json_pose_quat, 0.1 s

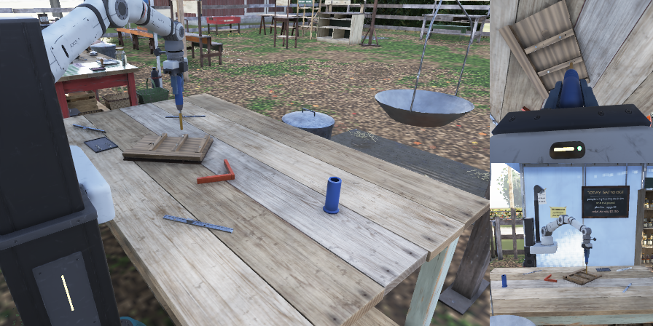R 491 -591 239, 0 0 -100, 52 -86 0, 32. Base. Camera -785 11 578, 72 -53 -44, -59 -80 0
{"arm": {"position": [0.491, -0.591, 0.239], "rotation": [0.000, 0.963, 0.269, 0.000], "gripper": 0.032}, "base": [0.000, 0.000, 0.000]}

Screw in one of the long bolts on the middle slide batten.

{"arm": {"position": [0.496, -0.586, 0.238], "gripper": 0.000}}
